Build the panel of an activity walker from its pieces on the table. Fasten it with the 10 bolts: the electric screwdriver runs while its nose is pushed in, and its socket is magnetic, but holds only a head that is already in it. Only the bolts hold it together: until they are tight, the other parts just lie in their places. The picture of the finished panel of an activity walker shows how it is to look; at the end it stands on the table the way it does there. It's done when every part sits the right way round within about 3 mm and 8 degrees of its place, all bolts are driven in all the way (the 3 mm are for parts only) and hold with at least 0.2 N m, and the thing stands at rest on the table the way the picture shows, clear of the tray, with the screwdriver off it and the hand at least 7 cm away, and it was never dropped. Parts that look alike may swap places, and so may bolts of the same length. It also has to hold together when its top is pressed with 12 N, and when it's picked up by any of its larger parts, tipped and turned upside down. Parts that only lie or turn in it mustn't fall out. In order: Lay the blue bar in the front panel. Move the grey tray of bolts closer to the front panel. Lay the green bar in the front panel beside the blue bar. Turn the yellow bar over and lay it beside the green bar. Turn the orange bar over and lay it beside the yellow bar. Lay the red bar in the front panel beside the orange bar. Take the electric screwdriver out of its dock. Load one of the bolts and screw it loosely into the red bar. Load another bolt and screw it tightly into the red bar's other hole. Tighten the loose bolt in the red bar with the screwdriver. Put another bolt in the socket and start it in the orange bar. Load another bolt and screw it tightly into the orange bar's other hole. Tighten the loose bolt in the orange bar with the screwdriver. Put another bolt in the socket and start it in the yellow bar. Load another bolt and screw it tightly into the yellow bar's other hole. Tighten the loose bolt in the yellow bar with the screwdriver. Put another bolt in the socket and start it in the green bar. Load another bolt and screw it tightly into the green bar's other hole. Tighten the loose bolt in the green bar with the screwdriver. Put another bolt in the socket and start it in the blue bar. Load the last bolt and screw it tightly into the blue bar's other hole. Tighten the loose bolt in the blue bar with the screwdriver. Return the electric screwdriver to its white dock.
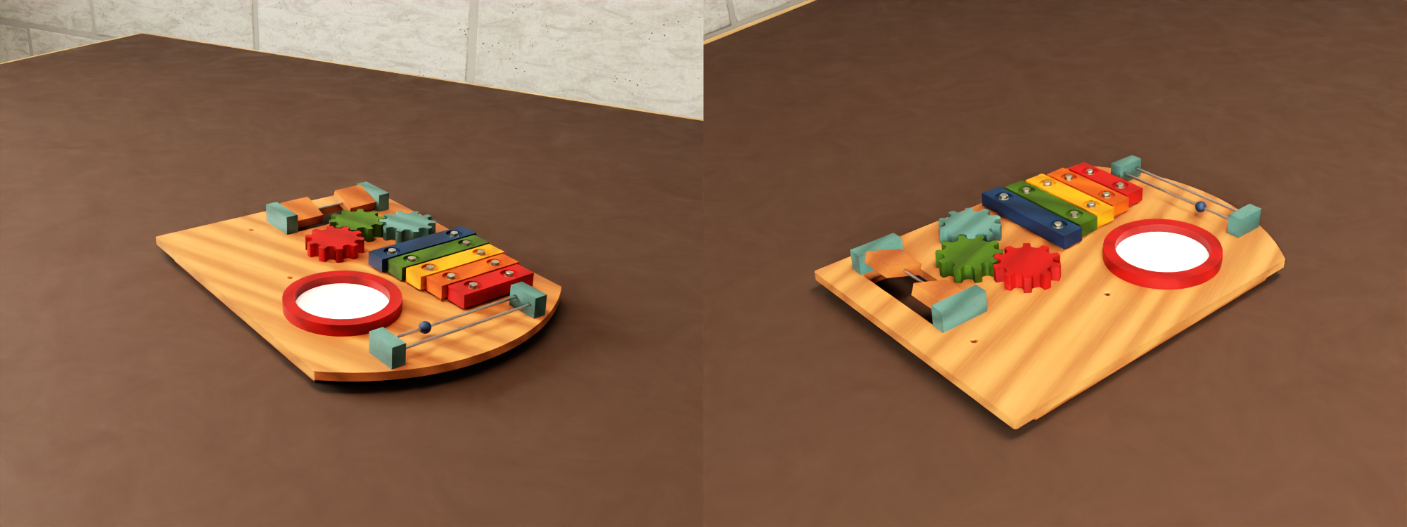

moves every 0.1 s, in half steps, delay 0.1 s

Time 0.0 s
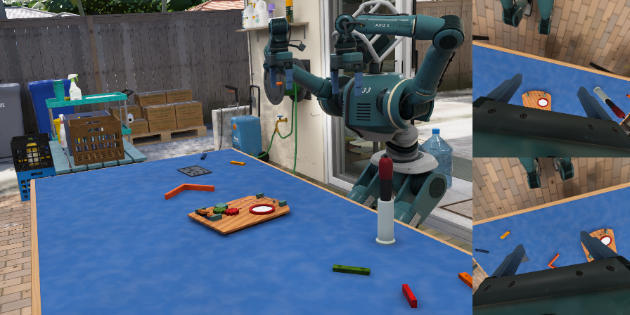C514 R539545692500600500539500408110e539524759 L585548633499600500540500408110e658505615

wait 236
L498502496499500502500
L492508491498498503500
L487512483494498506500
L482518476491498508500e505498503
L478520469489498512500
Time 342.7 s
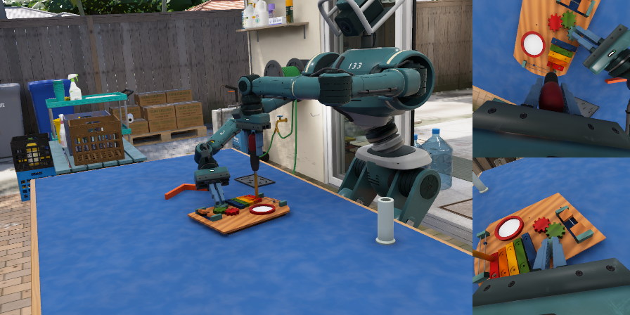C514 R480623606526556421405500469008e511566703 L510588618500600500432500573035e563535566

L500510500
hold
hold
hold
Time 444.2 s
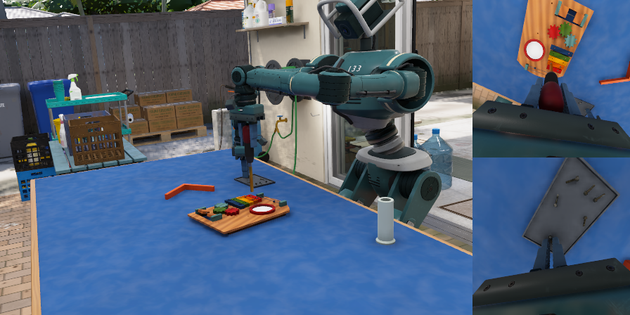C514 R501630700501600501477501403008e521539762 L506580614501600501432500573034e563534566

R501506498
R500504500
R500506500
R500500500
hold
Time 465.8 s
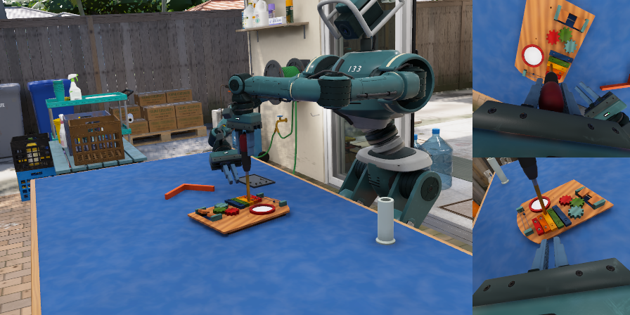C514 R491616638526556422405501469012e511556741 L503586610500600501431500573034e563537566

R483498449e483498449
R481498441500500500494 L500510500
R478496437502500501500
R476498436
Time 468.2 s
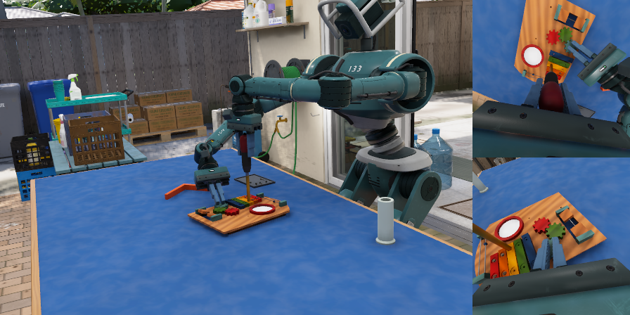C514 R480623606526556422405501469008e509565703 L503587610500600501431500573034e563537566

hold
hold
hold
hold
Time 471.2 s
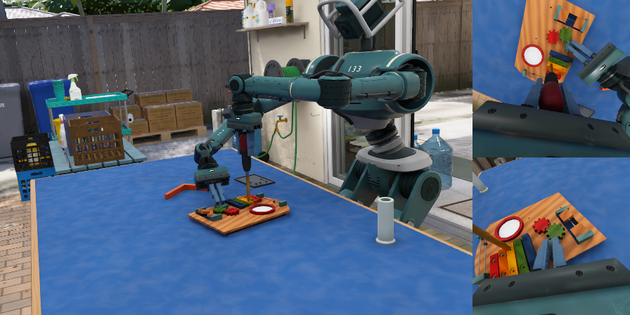C514 R480623606526556422405501469008e509565703 L503585611500600501431500573034e563537566

R499480513 L498466499
R490456534 L498476499
R481444563
R473450584
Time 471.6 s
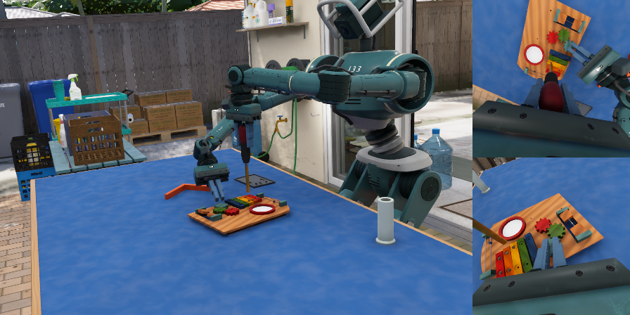C514 R479619609526557422405501469008e508561708 L503579610501600501431500573034e563533567

R472460590e495466573
R494474591512502500500
R521486592524506498500
R548500589536512497500
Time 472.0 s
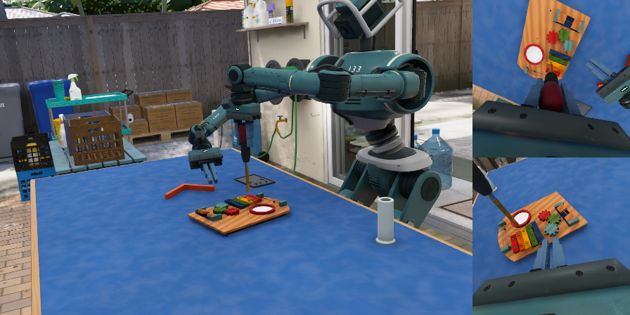C514 R475610627525560424405502470008e506553724 L503579611501600501431500573034e563533567

R562510586543516497500
R569514581547516499500
R569514581548518500500
R570516583548520500500
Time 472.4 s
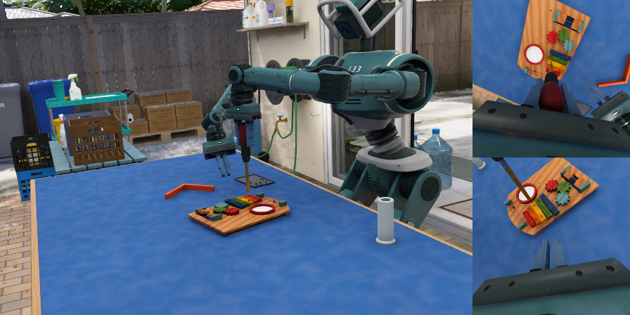C514 R486611645519579441402510481008e508538738 L503579611501600501431500573034e563533567

R571514586547520502506e518452529
R572514584546520503500e517482535 L500498500
R571514582544522507500e513502533
R569514581543522509497e509512528
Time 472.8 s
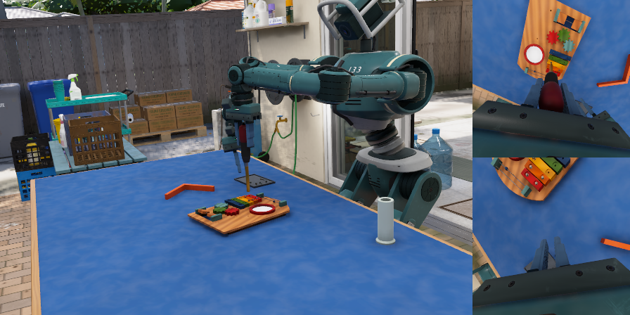C514 R501614663511594468401512499014e512528744 L503579610501600501431500573034e563534567

R566516581543522509500e507526525
R561524571535518508500
R551532556524512507500
R539536541512506502500e503526511
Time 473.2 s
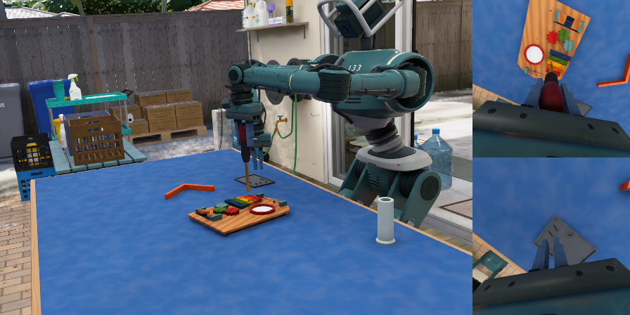C514 R515617679502600494401503517011e514531750 L503579611501600501431500573034e563533567

R528536527e506538517 Le499506502
R517524514
hold
R500500500
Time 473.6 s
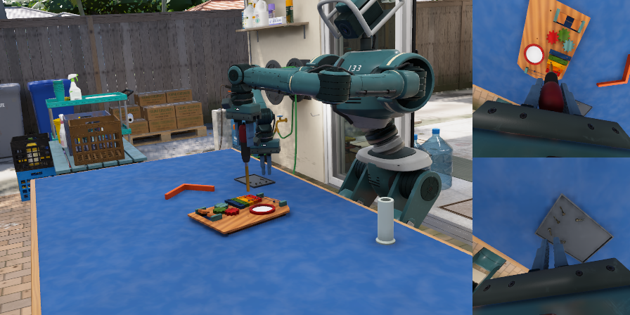C514 R521624685501600500402501520011e515537753 L503579611501600501431500573034e563534567

hold
hold
hold
hold
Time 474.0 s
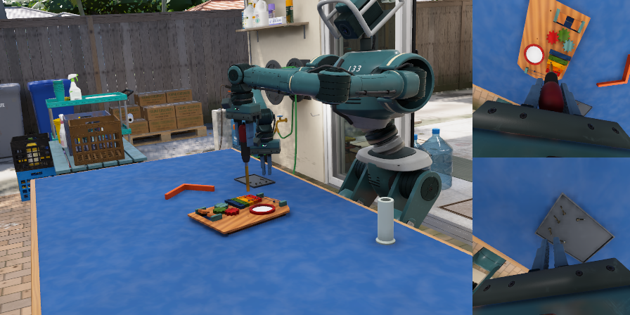C514 R521624685501600500402501519011e515537753 L503579610500600501431500573034e563534567

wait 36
R499504497500498500500
R498508495
R498510492500498500500
R498508492500498500500
R498506492500496500500
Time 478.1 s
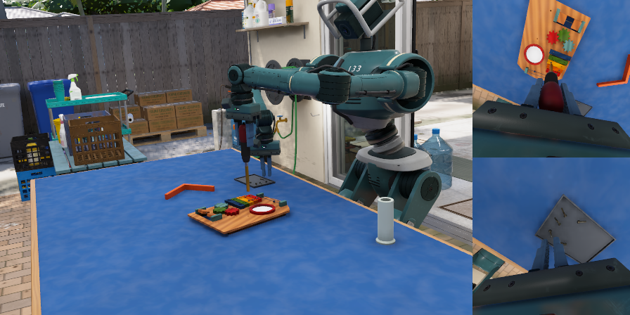C514 R521625684501600500402501518011e514537751 L503579610500600501431500573034e563534567

R498506492
R497508494500496500500
R497508494
R498508495
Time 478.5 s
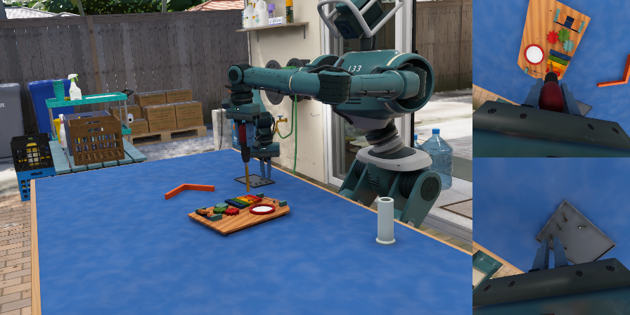C514 R520627682501600500401501516011e513538749 L503579610500600501431500573034e563534567

R498508495499498502500
R499510497
R500510500
R500510500
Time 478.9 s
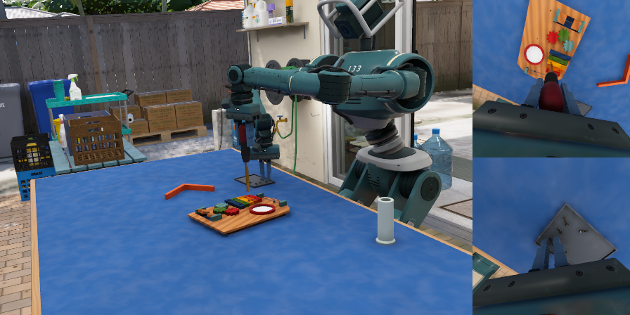C514 R520629681500600500401500514011e512539748 L503579610500600501431500573034e563534567

R500510500
R500508500
R500506500
R500500500
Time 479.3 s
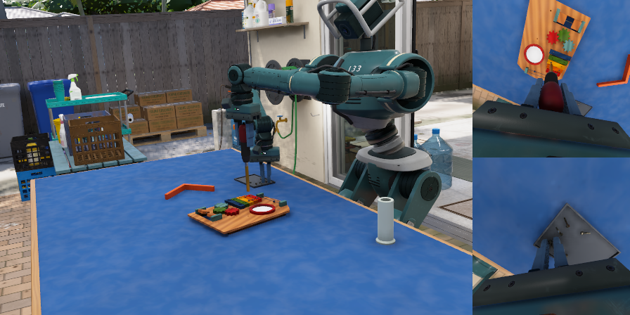C514 R520631681500600500401500514011e512540747 L503579610500600501431500573034e563534567

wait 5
R500500500500500500489
hold
hold
hold
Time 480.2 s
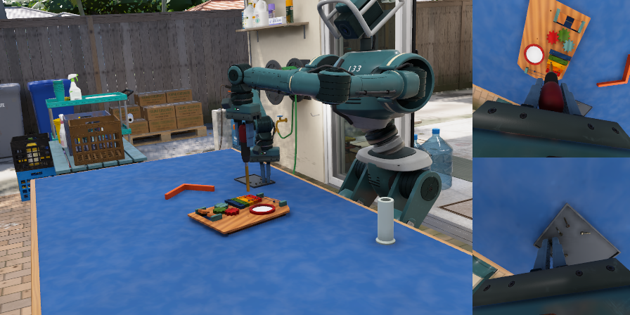C514 R520631681500600500401500514007e512540747 L503579610500600501431500573034e563534567

hold
R495500502
R488500505
R485500505
R491500504500500500514
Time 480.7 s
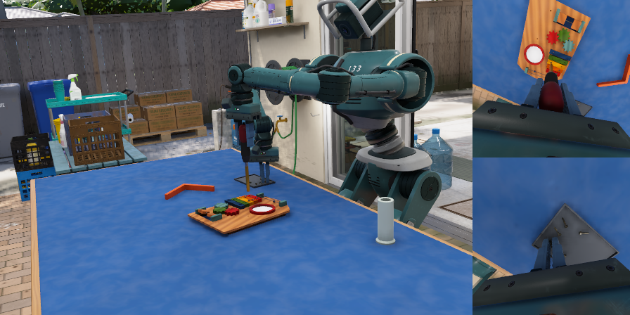C514 R519631682500600500401500514006e512540748 L503579610500600501431500573034e563534567

R495500502500500500504
hold
R500500504
R501500510
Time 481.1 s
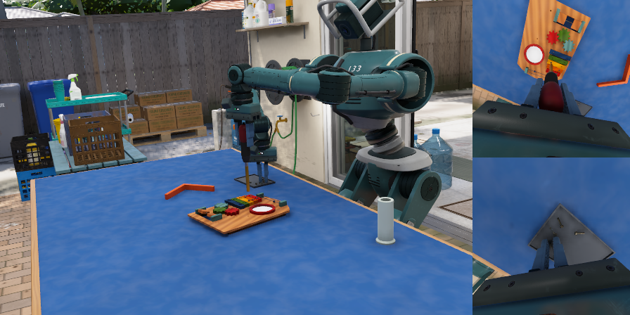C514 R517631682501600500401501514010e513540748 L503579610500600501431500573034e563534567

R504500514
R502500513
R502500508
R502500505500500500490
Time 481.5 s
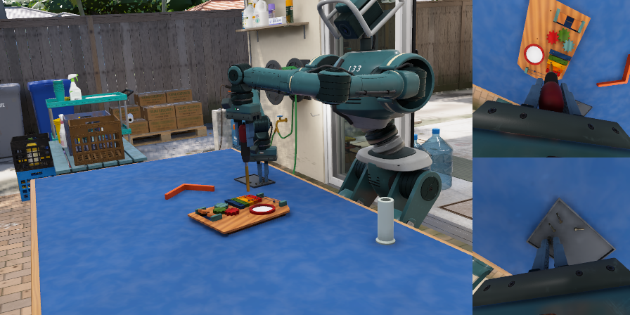C514 R518631685500600499401500514010e514540750 L503579611500600501431500573034e563534567

hold
hold
hold
hold
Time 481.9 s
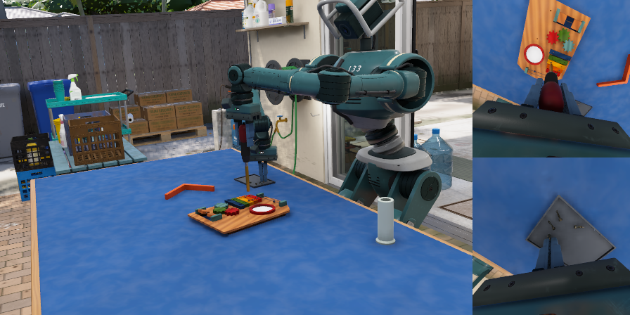C514 R518631685500600499401500514002e514540751 L503579610500600501431500573034e563534567

hold
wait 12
R499488497494496499500 L499496502503510502500
R499468493484492496500 L498494503509522505500
R488452472471486490500 L499492506515536506500
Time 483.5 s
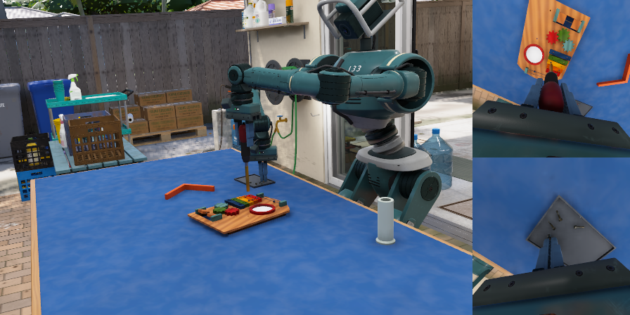C514 R518630685501600498401501513002e515540752 L503579611500600502433499574034e563534566

R473442450460480489500 L498492508517546510500
R458450432453478489500 L496492507518550513500
R451462424449478492500 L496490507519552515500
R446478421450478495500 L495490509518554517500
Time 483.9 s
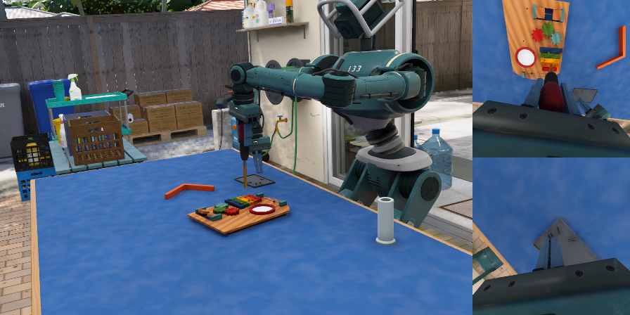C514 R513619676510596473400510499002e519538759 L502578612496599514459486590034e565536563

R442488419449480496500 L494490510519554520500
R439494417448480498500 L495492513518552522500
R440496415447482500500 L496492511517550523500
R443494417449484501500 L494494515515546522500
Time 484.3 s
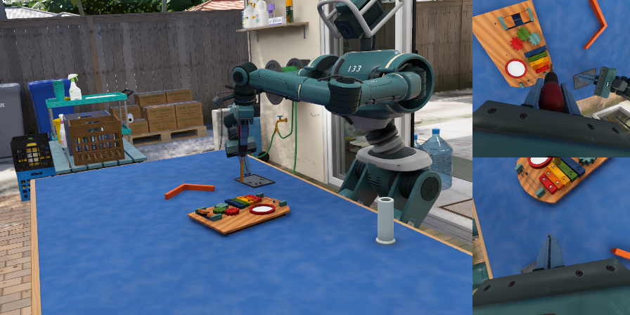C514 R501616659519580443402510481002e517545755 L501576614491595529498471596034e568541559

R448494418451486502500 L493500521513542521500
R467498428465490501500 L493506524507528516500
R493504443481494501500e489528459 L493510524
R506504465 L496508516
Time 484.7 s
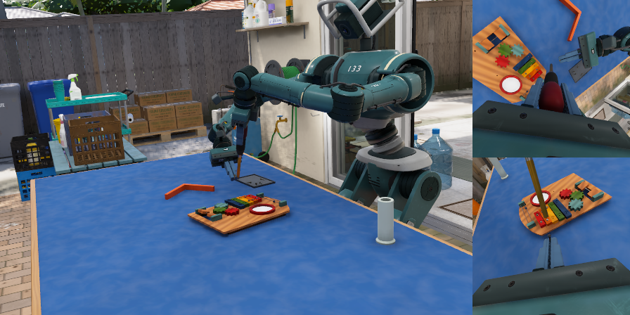C514 R491615643526558423405502469002e514558745 L499577618487591540530465589034e569545558

R505504487
L501498503502500501500
hold
hold
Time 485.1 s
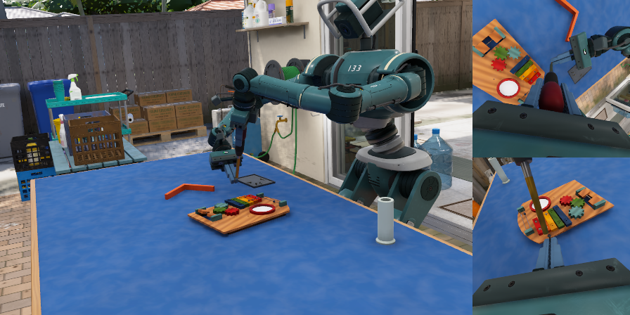C514 R491616638526556422405500468002e513559742 L499578620487590541531465588034e568545559

L501498498
hold
hold
L500498500
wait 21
L494498499
L489498499
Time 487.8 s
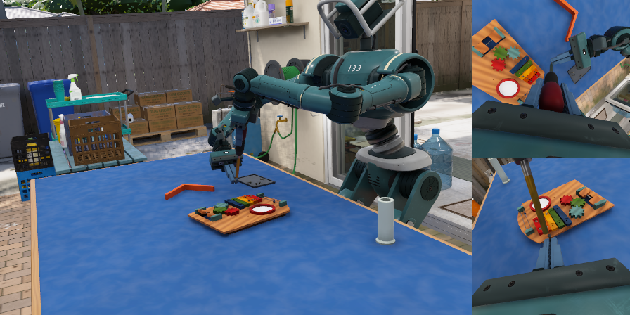C514 R491616638527556422405500468002e513559742 L499578620486590541531464588034e568545559

R500498500 L490502501
L495504504
L496502507
L496498507
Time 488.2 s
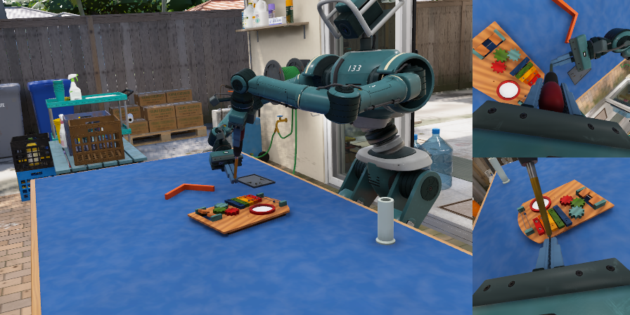C514 R491616638527556422405500468002e513559742 L497578620487590541531464588034e567545560

L500498504
L503500502
L505502496
L505504496
